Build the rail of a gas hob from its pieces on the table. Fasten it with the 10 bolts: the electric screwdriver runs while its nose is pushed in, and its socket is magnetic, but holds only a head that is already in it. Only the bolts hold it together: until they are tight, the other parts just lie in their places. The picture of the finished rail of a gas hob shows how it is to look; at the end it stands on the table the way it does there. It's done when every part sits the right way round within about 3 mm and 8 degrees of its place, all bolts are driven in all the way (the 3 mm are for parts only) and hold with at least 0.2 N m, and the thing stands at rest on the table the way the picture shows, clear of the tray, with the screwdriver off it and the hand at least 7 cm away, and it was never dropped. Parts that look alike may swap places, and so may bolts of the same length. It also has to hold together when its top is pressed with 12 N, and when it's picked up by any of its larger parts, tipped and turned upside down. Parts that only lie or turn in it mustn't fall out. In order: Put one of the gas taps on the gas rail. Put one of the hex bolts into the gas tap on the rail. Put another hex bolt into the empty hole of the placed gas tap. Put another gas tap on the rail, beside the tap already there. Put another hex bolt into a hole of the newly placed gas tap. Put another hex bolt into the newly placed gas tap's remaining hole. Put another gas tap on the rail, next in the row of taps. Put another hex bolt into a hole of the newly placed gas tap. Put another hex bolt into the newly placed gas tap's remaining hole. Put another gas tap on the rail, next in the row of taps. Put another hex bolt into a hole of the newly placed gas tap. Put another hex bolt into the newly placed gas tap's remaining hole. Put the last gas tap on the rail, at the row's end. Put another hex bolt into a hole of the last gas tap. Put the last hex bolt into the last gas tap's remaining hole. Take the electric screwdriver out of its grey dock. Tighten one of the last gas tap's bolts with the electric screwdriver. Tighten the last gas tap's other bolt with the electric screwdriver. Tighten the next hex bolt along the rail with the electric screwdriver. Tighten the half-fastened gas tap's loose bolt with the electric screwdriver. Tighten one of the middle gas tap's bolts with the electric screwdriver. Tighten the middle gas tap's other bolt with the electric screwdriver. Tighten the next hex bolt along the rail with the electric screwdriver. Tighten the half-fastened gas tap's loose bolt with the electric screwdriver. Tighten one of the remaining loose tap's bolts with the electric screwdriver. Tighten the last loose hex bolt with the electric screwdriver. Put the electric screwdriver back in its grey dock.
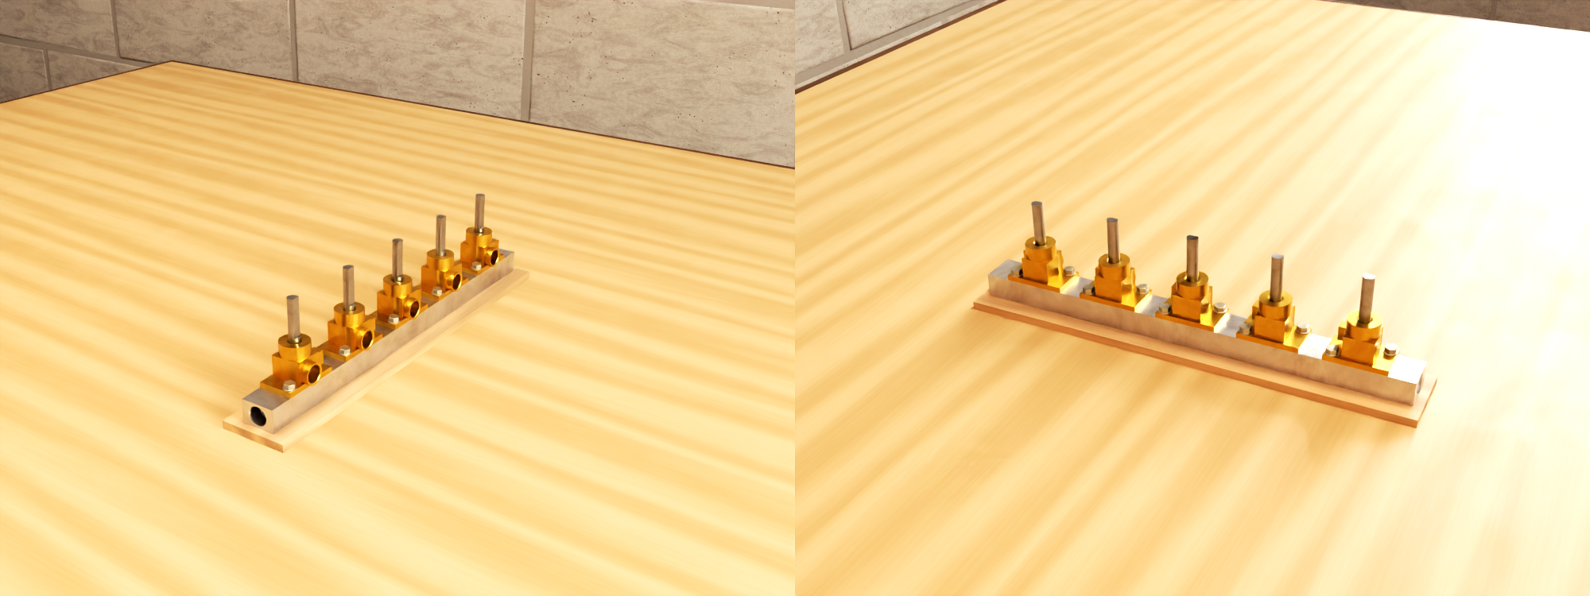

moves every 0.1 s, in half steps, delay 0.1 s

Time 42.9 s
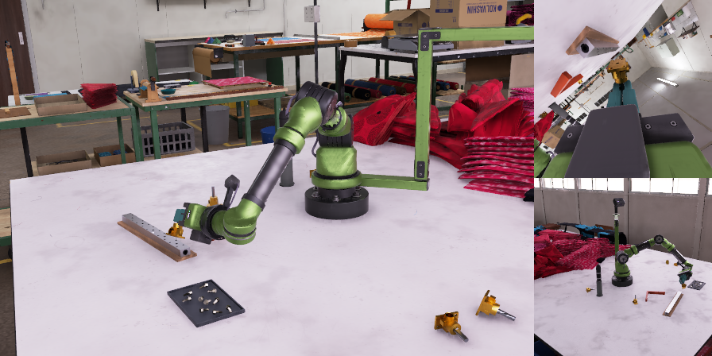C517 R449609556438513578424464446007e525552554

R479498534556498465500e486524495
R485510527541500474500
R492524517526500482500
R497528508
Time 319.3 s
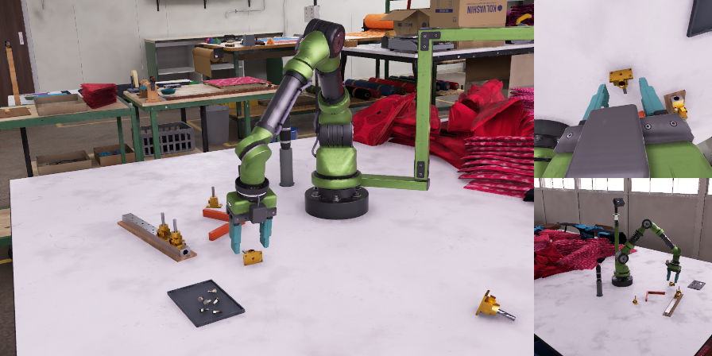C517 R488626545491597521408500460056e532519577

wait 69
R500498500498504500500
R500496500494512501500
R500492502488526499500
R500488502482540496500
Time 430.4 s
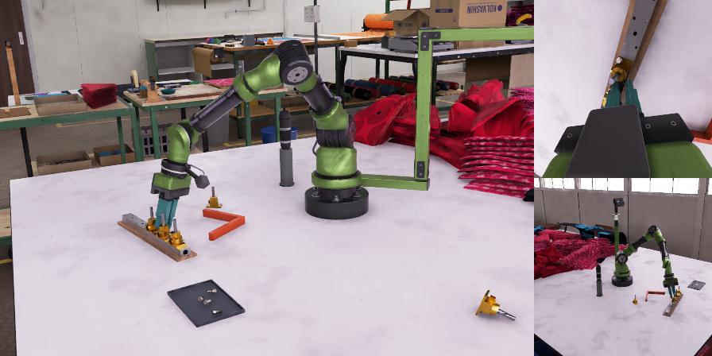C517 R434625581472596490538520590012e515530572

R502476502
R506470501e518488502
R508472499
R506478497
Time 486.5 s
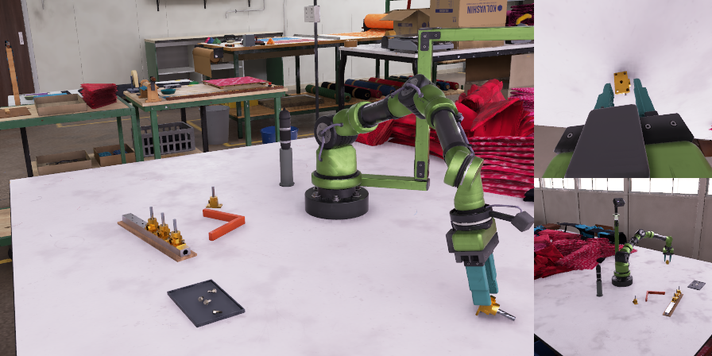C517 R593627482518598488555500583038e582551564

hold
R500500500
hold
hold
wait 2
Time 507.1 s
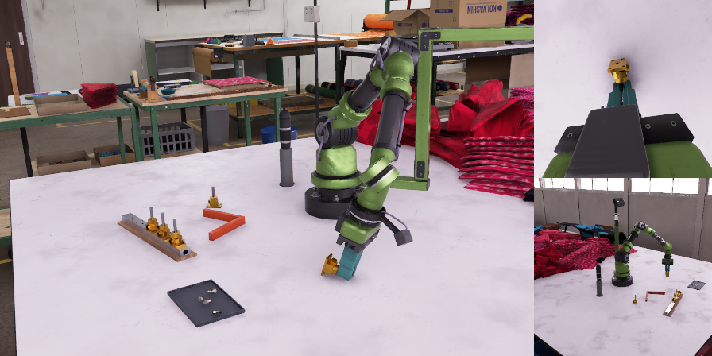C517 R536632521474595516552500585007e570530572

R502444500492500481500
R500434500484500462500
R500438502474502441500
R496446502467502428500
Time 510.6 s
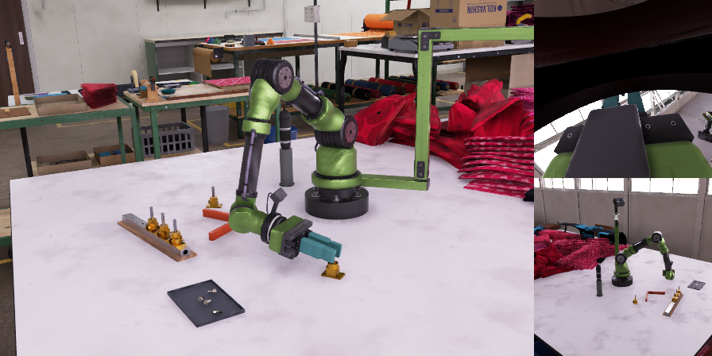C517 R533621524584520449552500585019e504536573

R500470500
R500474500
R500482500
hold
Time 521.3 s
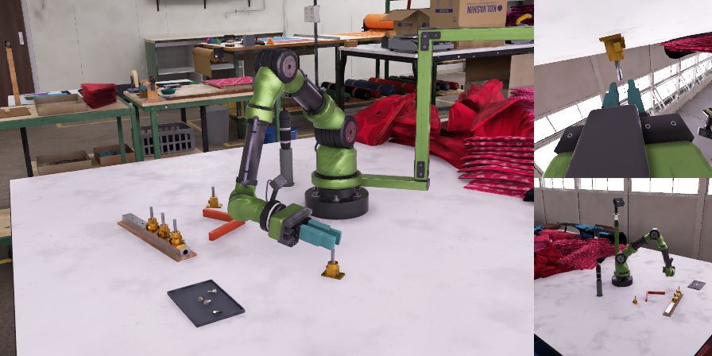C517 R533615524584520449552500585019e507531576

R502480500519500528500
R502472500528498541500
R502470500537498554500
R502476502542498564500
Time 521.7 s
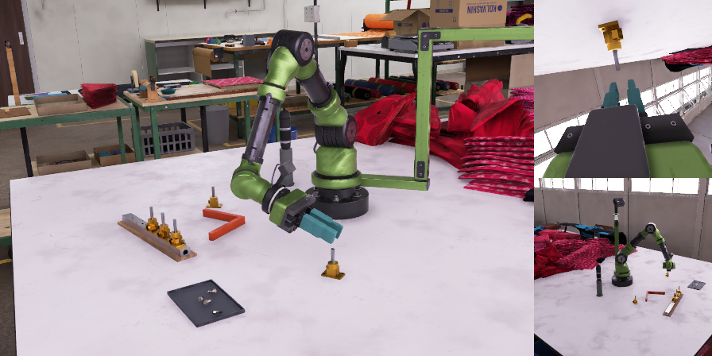C517 R533610524576547455552499586019e524517583

R498492504546500569500
R494510503545500571500
R492528503543500570500
R492540503540502568500
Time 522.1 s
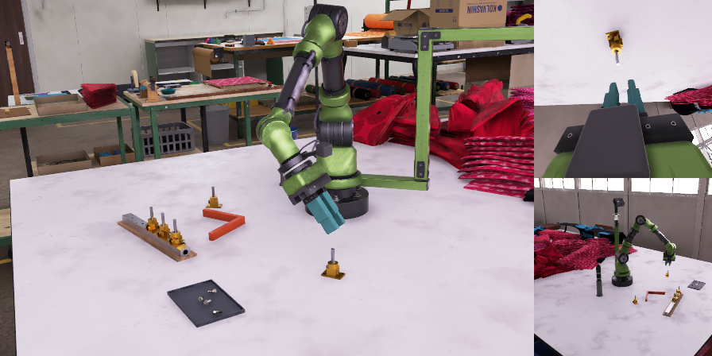C517 R532609524540589478552498586019e541510590

R494542503533502557500
R494542503526502545500
R496538504515502528500
R498532502507500513500
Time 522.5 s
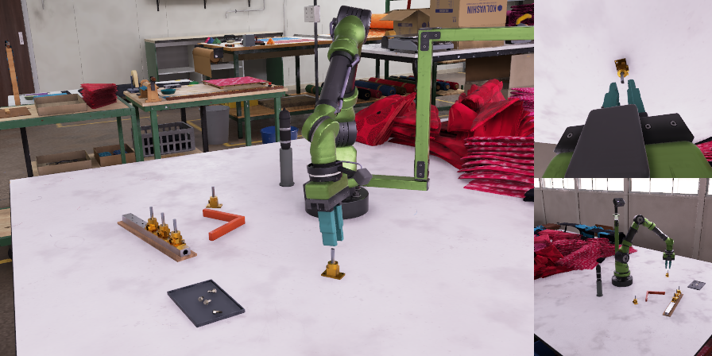C517 R531618525503600499553500585019e552515583

R500520502
hold
hold
hold
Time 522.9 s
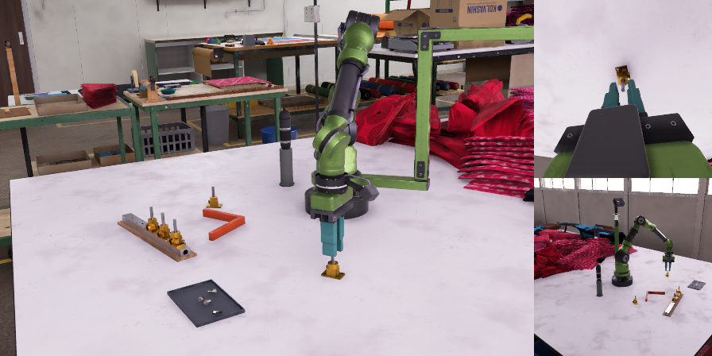C517 R530621525500600500553500585019e553516582

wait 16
R500502500
R500510500
R498518500500498500500
R498520500500496502500
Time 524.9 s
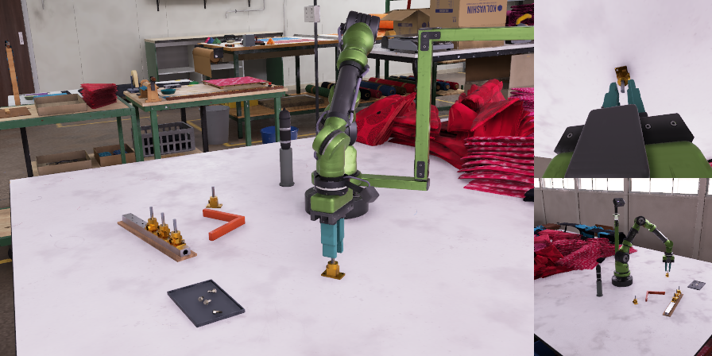C517 R530623525500600500552500585019e553516580

R500518500
R502512500500498500500
hold
hold
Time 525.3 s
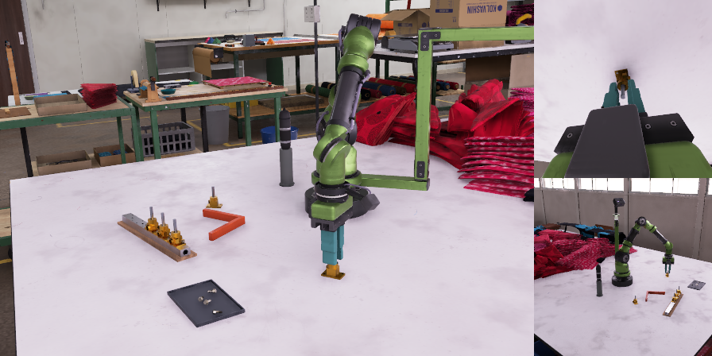C517 R530626525500600500551500586019e553517579

R500500498500500500481
hold
R500500500
hold
hold
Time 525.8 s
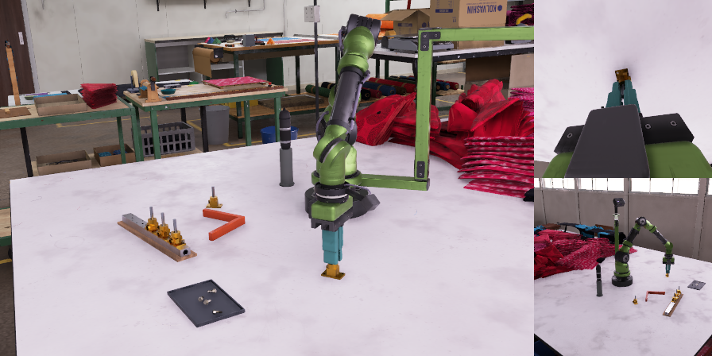C517 R530626525500600500551500586006e553517579

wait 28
R500496500
R500484500
R500468500
R498446500
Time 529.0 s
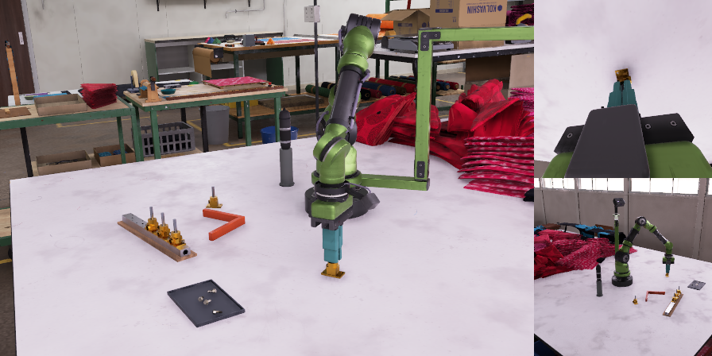C517 R530624525500600500551500586006e553516581

R492428499500498500500
R482412498500490500500
R470406499500480500500
R450414499500466500500
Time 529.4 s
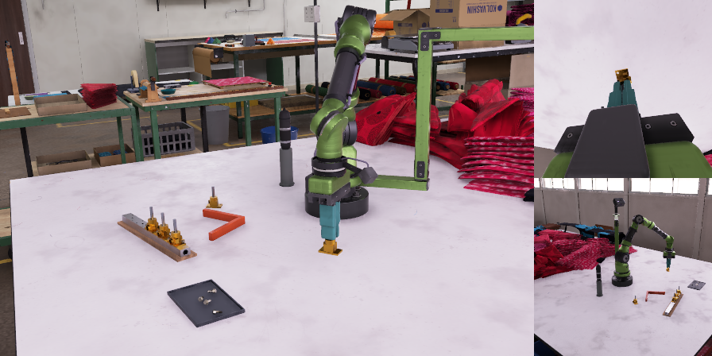C517 R528608525500600500547500588006e550511589

R430430501500454500500
R413450504500444498500
R403464507500438500500
R397472510500436500500
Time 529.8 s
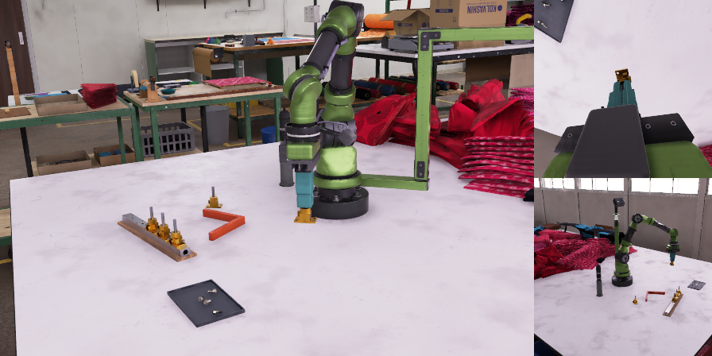C517 R512594525500600500513500599006e542510591

R396476516500436500500
R395480524500436500500
R397482528500436500500
R398484536500438500500
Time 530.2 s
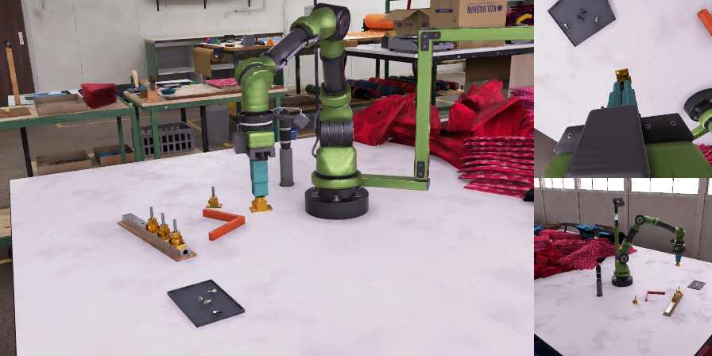C517 R490589529500600500467500594006e533511589

R399486543498438500500
R403488549498438500500
R406490553500438500500
R410494560500438502500
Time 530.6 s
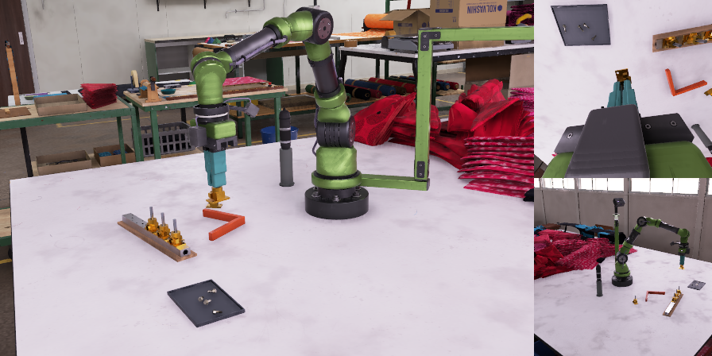C517 R468586539501600500429501570006e523513590

R413498564500438502500
R415500564498440502500
R417502566498440500500
R421508571500442500500
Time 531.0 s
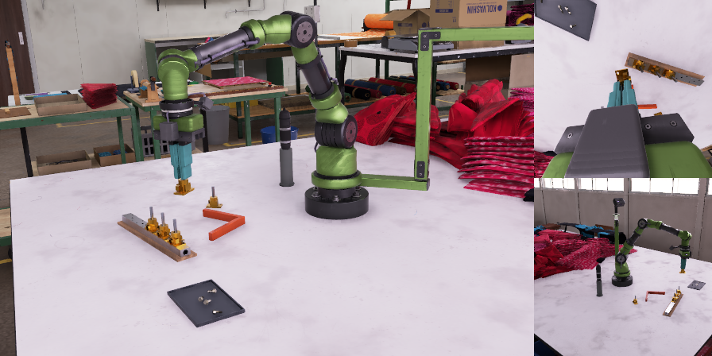C517 R450586552500600500405500533006e513515593

R424512575500442500500
R428514579500442502500
R434514584498442502500
R441516587500444500500
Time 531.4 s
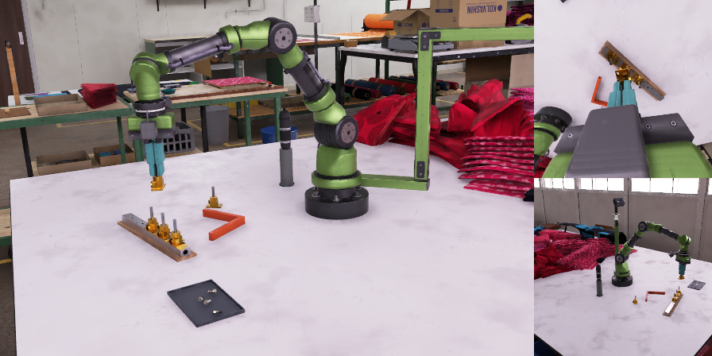C517 R434588569500600500400500491006e503518599

R447520589500446500500
R453532588500448502500
R458546584500452502500e469516527
R467568567500462500500
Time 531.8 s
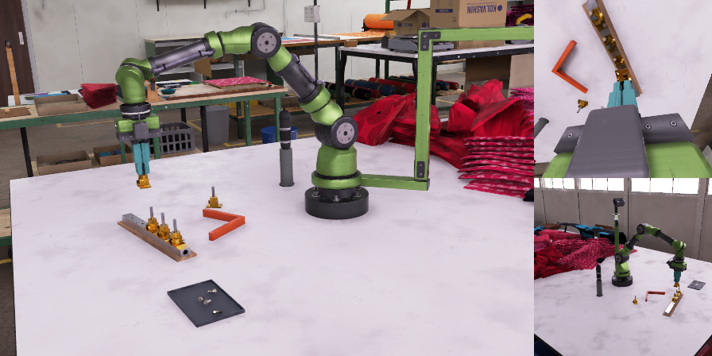C517 R423594588500600500412500453006e496521606

R477582548500474500500
R490582523500486500500
R497572508
R500552500
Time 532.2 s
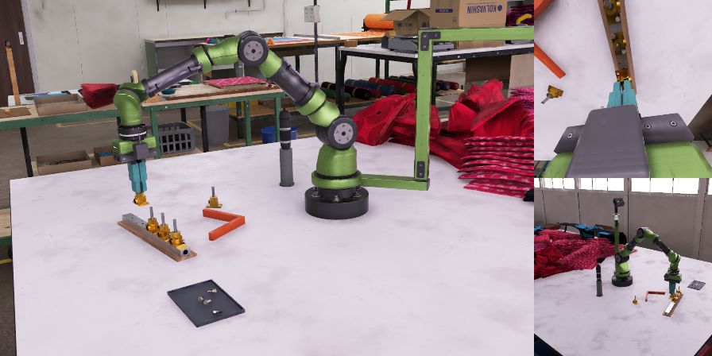C517 R419611596501600500421501439006e490526607

R500532500
R500514498
hold
hold
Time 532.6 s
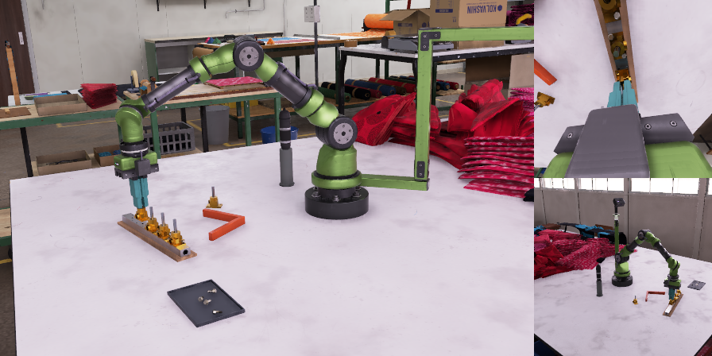C517 R419617596500600500421501439006e488527607

hold
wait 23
R500504500
R498510500
R500512498498500500500
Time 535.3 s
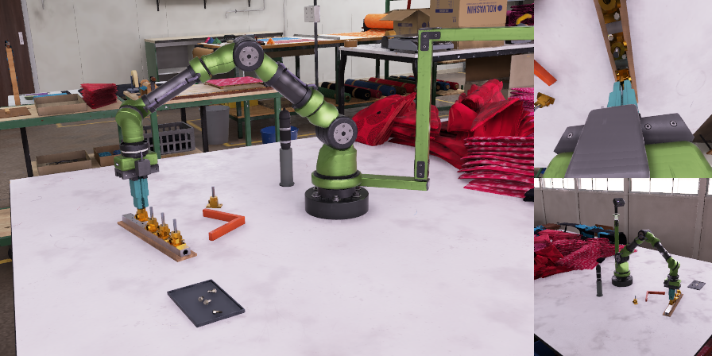C517 R419618596501600500421501439006e488528607

R500510498
R500508500
R500508500
hold
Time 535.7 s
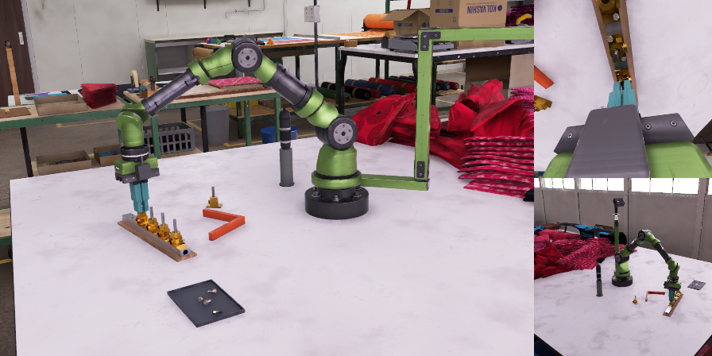C517 R419620596501600499421500439006e488528607

hold
hold
hold
hold
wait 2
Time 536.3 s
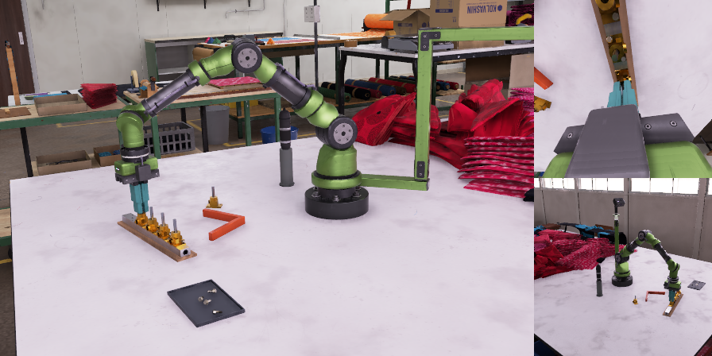C517 R419620596500600499421500439006e488528607

hold
R500504500500500500514
R500504500500500500513
hold
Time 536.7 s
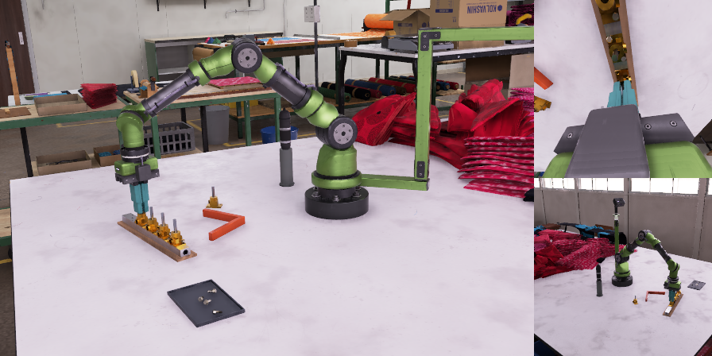C517 R419620596500600500421500439006e488528607

hold
hold
hold
R500494500
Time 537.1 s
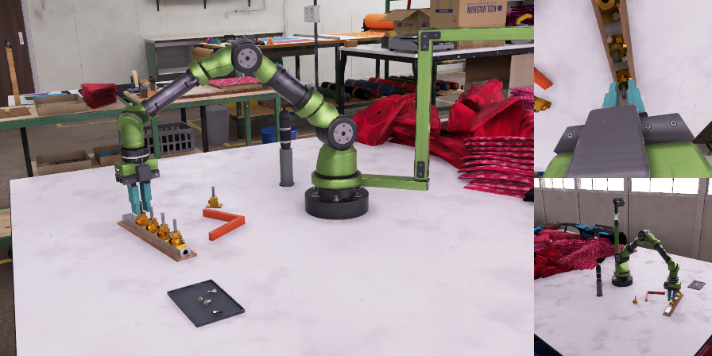C517 R419621596500600500421500439019e487529607

R500482500
R500468500500500500516
R500456500
R500456500
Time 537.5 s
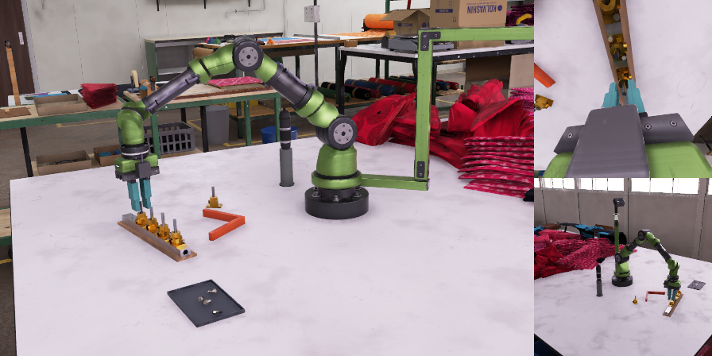C517 R419616596500600499421500439019e489526607

R500464500
R500476500
R500488500
hold
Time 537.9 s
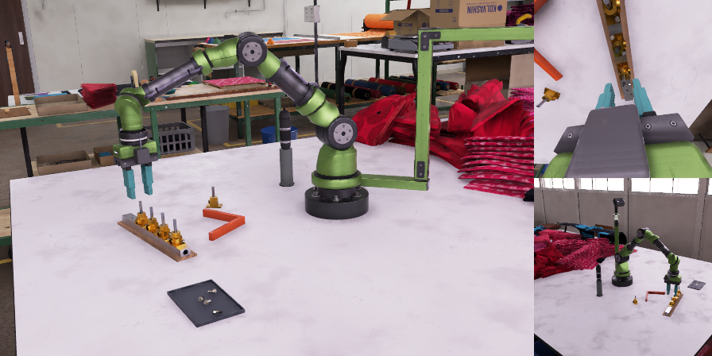C517 R419609596500600500421500439035e491525608

hold
hold
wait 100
R500496500
R500484500
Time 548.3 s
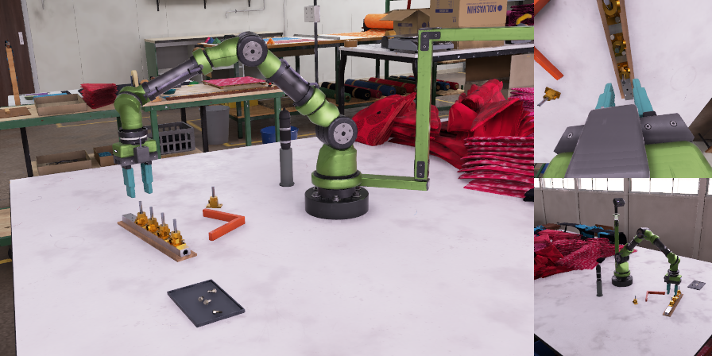C517 R419609596500600500421500439035e491525608

R501476490504498500500
R503474470510494505500
R509480447515490508500
R517494423523486512500
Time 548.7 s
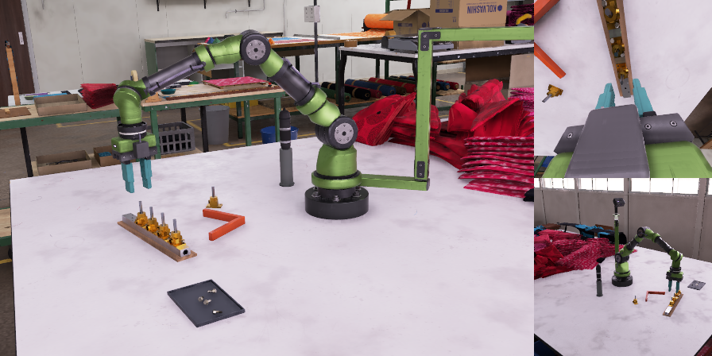C517 R420604590497600506423502436035e494524604

R523506410527484517487
R527512406528484519500
R529512408526484519500
R533514409524484520500
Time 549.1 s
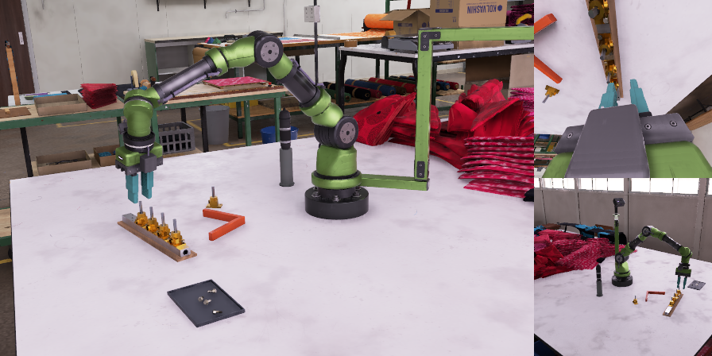C517 R425606570483596524431506428022e500525590

R537514411524484522500
R541516411522482524500
R542516414522482524500e553524433
R548518418520484524500
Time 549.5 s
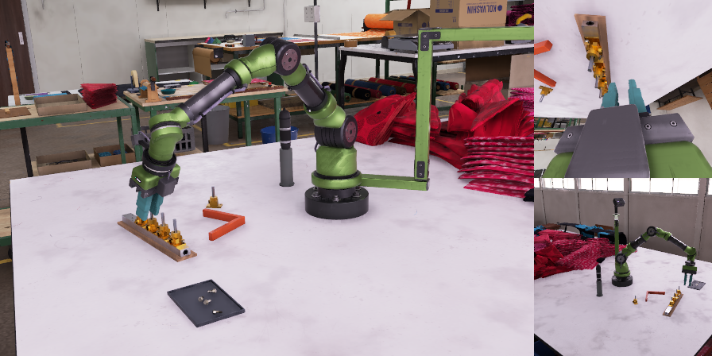C517 R434609551463586536439507421022e510529576

R552518419518484526500
R554520421515482528500
R558520421515482528500
R562522424513482527500
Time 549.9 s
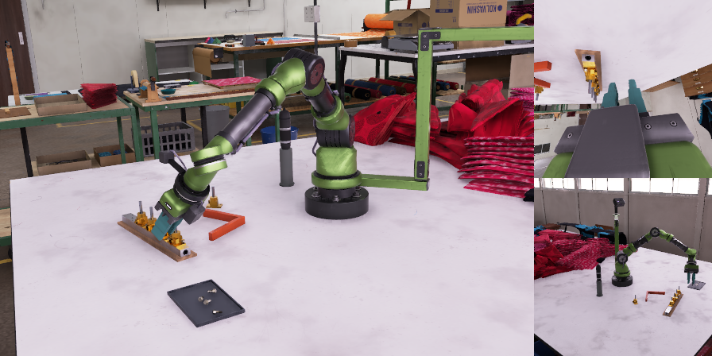C517 R446613534443572540448506415022e523536564

R563524426511482529500
R565524428511482529500
R567524430509482529500
R566522438507484527500
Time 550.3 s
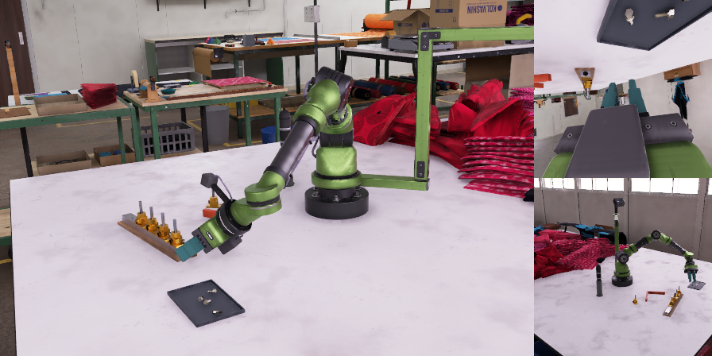C517 R460618518424554536459503409022e537546555

R559522449506486523500
R541526466502490516500
R524528480501492510500
R511528491
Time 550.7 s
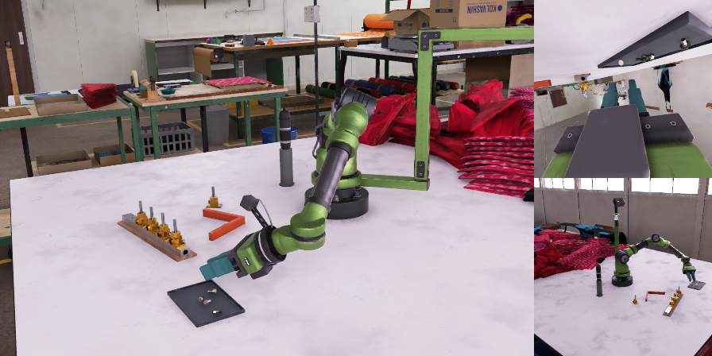C517 R469623510415543530466500406022e546555551

R502522496500500502500
R500512500
R500502502500500500500
hold
